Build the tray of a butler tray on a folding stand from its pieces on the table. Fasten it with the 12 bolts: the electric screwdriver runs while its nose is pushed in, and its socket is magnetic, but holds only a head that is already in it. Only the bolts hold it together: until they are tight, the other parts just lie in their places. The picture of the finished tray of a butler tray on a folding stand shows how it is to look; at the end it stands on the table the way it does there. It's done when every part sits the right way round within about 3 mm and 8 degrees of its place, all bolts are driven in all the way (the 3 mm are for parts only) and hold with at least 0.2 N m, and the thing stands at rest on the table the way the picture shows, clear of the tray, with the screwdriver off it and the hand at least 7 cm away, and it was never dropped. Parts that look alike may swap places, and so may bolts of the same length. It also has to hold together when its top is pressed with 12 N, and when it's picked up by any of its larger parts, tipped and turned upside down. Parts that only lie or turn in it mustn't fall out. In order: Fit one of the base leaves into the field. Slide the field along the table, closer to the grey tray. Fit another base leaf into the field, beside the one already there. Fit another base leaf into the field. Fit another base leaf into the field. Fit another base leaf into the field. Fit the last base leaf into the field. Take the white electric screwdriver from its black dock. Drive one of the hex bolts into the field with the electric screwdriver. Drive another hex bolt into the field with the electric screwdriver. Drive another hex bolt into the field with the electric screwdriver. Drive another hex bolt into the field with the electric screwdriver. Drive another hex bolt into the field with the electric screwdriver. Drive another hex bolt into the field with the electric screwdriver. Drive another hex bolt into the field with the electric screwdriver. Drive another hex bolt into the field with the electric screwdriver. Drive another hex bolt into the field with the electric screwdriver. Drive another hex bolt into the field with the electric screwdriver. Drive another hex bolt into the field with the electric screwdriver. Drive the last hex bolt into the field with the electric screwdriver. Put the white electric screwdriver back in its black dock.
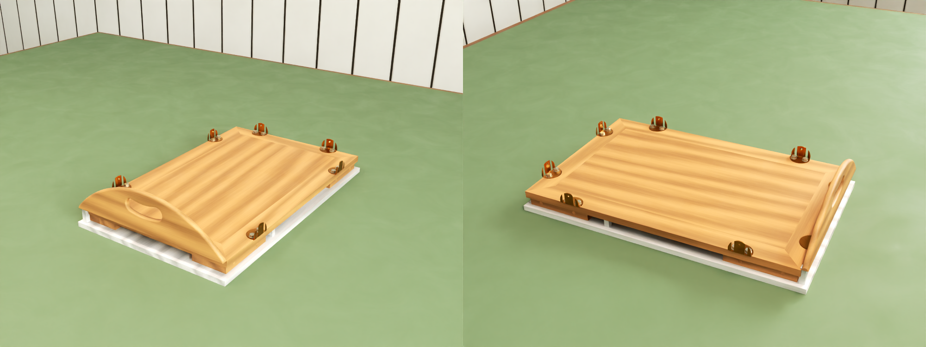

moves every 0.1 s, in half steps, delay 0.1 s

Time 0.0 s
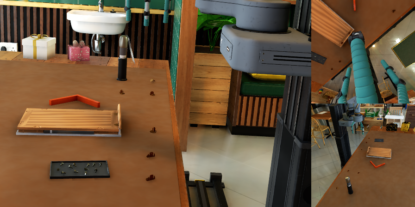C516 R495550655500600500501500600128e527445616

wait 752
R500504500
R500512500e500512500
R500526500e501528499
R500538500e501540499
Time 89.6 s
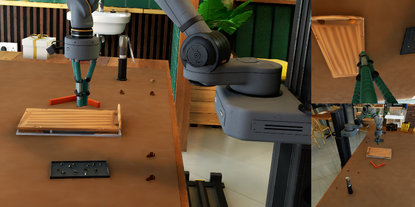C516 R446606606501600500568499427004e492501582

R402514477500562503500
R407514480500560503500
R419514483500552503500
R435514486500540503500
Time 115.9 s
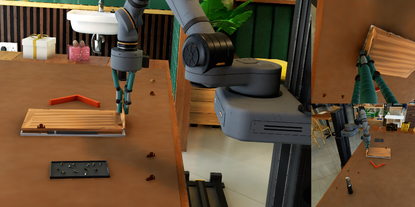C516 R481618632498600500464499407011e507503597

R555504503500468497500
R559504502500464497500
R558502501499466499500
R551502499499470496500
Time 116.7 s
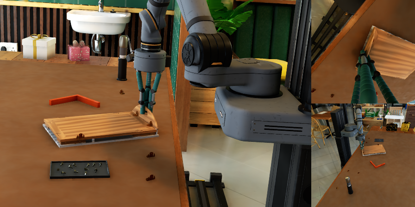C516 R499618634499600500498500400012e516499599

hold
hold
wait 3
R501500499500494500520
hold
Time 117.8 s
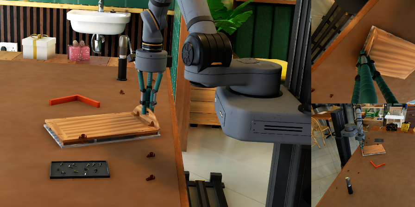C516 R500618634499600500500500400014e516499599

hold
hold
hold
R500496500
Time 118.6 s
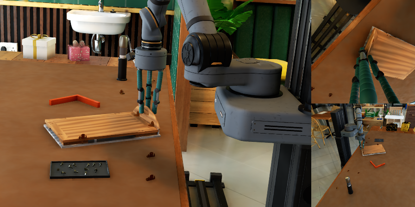C516 R500615634500600500502500400032e516498598

R501456501
R501462501
R500472500
R499486499
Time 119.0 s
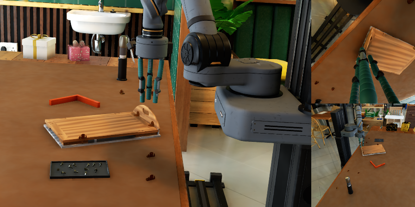C516 R500606634500600500502500400032e518493593

hold
hold
hold
R500500500
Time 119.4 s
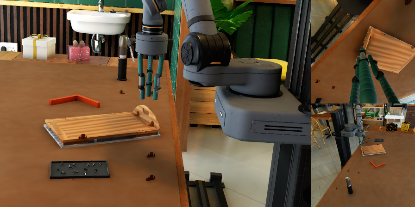C516 R500604634500600500502500400032e519493592

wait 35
R500500497500498500500
R499502493500490500500
R499504484500478500492
R502506473500466500500
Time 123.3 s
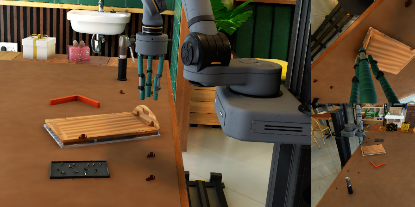C516 R500605633500600500507500400032e519493592

R506506462500454500500
R507504452500442500500
R507502446500434500500
R506502445500432500500
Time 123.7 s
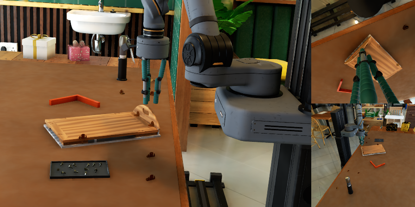C516 R501606624500600500544500410024e520491587

R505500446500432500500
R500498448499434499500
R499498446499434499500
R498500445497432500500
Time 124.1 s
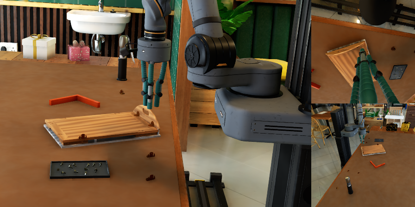C516 R501606612500600500582500443024e522488579

R499502443499432501500
R501504442500432500500
R502504443499434499500
R503506445499434499500
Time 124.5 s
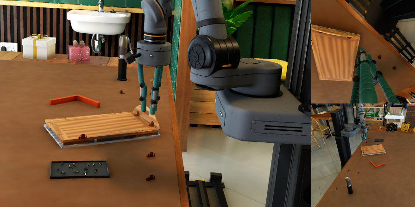C516 R501606599500600500600500491024e524487570

R500510448500432500500e511504465
R500512448500432500500e514510465
R502514446499434499500
R503522448497434500500e506512478
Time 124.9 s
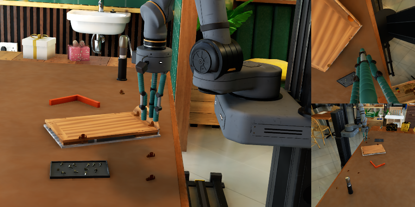C516 R502608588500600501591499541024e526487563

R503530448497436500500
R503536453500444500500e498520486
R500534462500456500500
R502524473497468500500
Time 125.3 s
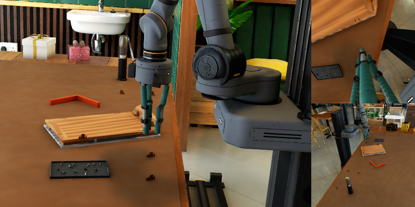C516 R502615577500600501564499577024e526490559

R502512487499480501500
R502506496
R500502497
hold
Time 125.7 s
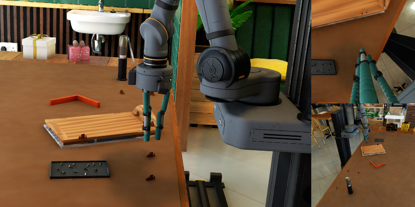C516 R503618575500600500554500584024e525492558

hold
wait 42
R500502497
R502508493
R505516487500502500500
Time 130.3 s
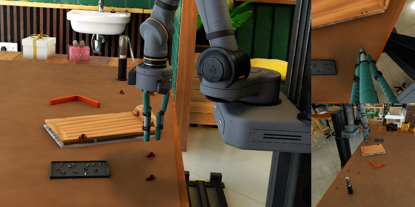C516 R502618574500600500554500584024e525492558

R505524479500504500500
R505528476500504500500e493520493
R505530476
R503528483500502500500e493522496
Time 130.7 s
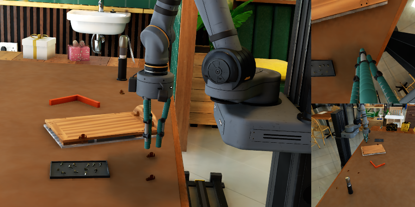C516 R503623570500600500556500583024e523495558

R500522492
R499516499
R499508501e499510501
R500504503
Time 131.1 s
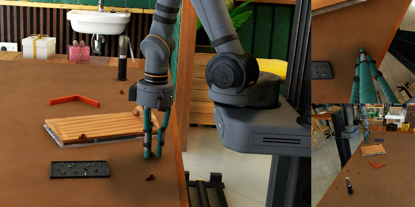C516 R504628568500600500556500583024e521498558

hold
hold
R500502500
R500502500500500500482
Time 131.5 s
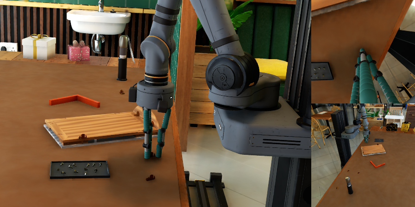C516 R504628568500600500557500583024e521499558

hold
hold
hold
hold
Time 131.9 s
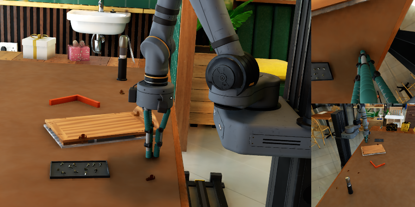C516 R504629568500600500557500582008e521499558

hold
hold
hold
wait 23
R500494500
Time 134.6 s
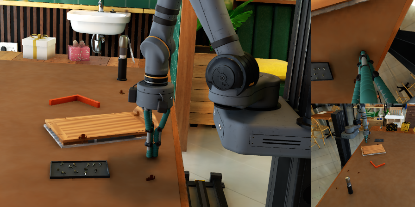C516 R504629569500600500557500582005e521499558

R500488500
R494480500500504500500e522494482
R487470501500510500500
R472464505500520500500e522496480
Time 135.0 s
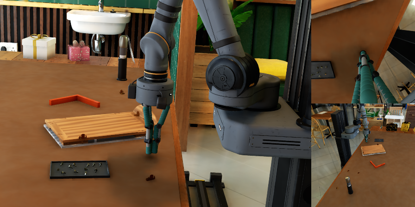C516 R503625569500600500558500581005e524498556

R453462511500532500500
R436462516499542499500
R423460520499552499500
R414464523500556500500
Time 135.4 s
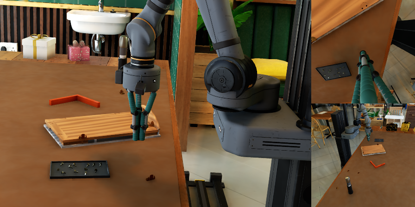C516 R492616571500600500577500563005e526497553

R411468522500558500500
R409476522500560500500
R406484525500562503500
R403492525500562503500
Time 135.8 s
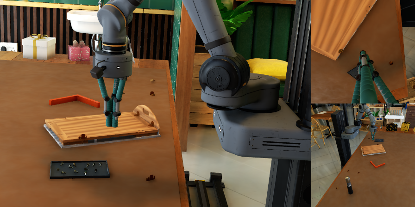C516 R473610576501600500597499524005e516500556

R403500525500560503500
R404506526500560503500
R407510527500562503500
R417510523500556503500
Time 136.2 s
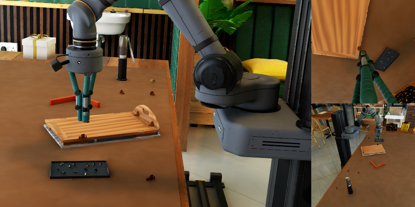C516 R452610582501600500598499478005e502507562

R429510517500548503500
R446508512500536503500
R463504510500524503500
R480500508500512503500
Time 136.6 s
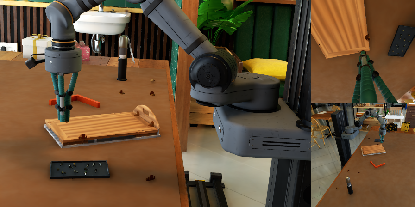C516 R438612585501600500585499448005e490515567

R493500504
hold
hold
hold
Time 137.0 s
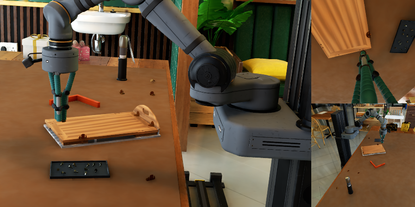C516 R437612586500600499583500445005e488516568

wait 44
R497506500
R493512498
R489522497
R486530497
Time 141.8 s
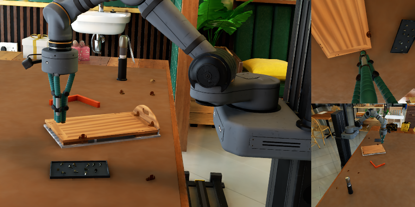C516 R436613586500600499583500445005e488517568

R486536497
R489536497
R493528496
R496518496
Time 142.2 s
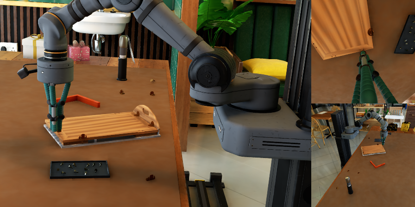C516 R433620585500600499583499445005e484521568

R497510500
R499508501
R499504501
hold
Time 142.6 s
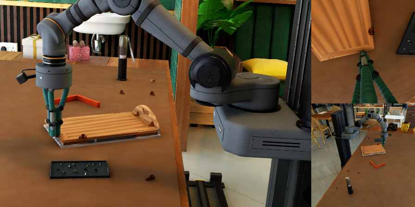C516 R432623585500600499584500445005e483523568

R500502503
R504502504
R505502506
R507504504
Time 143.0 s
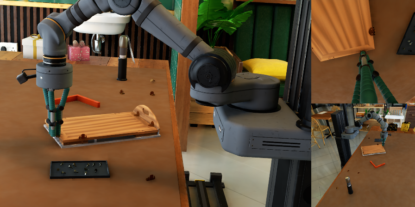C516 R433623585500600500583500445005e483523568

hold
R506502500
hold
R506502500
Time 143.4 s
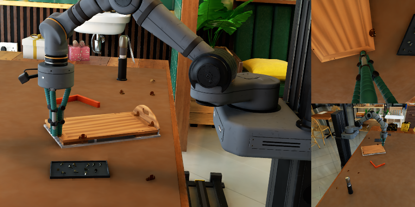C516 R434623586500600500583500445005e484522569

R504504502
R501504504
hold
R501504504
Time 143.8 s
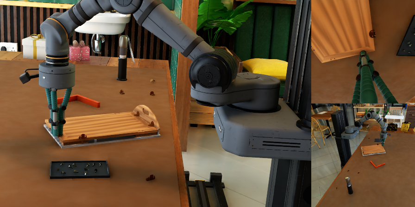C516 R434623586500600499583500445005e484522569

R504504504
R506504503
R506504503
R504504502
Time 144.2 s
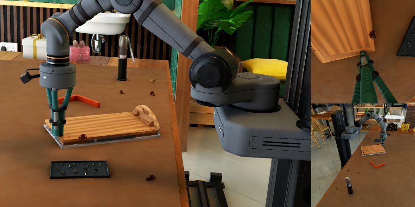C516 R435623586499600499584500445005e484522569

hold
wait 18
R501502501501500499506
hold
hold
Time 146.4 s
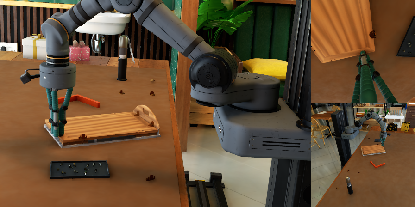C516 R435623586500600500584500445012e484522569

hold
hold
R500494500
R500488500500500500512
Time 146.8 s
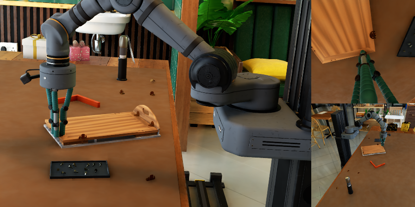C516 R435623586500600500584500445012e484522569

R503480503
R508472506
R518466505
R525462504
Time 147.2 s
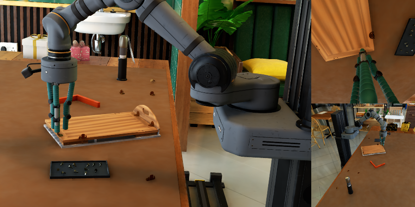C516 R436618587500600500584500445024e486519569

R524470502
R518480502
R511492500
hold
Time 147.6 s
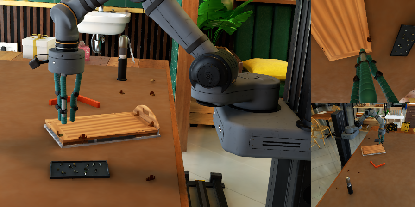C516 R441612587499600500584501445024e491514568

hold
hold
hold
hold
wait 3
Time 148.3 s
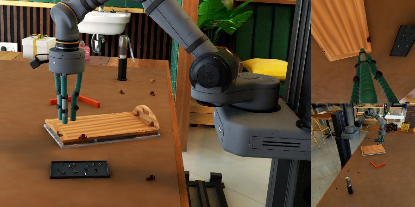C516 R441612587500600500584500445024e491514568

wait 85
R500494500
R500480500e500482500
R499464501e499464501
R499454501e497454500
R500456500e499456501
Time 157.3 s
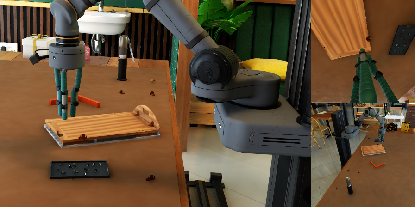C516 R441608587500600500584500445024e491510568

R501464499e500462500
R500478500
R500492500
hold
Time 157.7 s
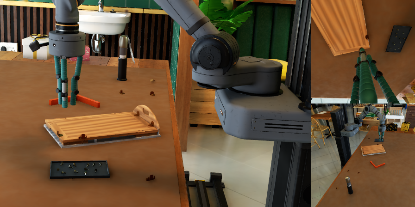C516 R441600587500600500584500445024e491502568

hold
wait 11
R501502499
R510504490500492500500
R522506480500482500500
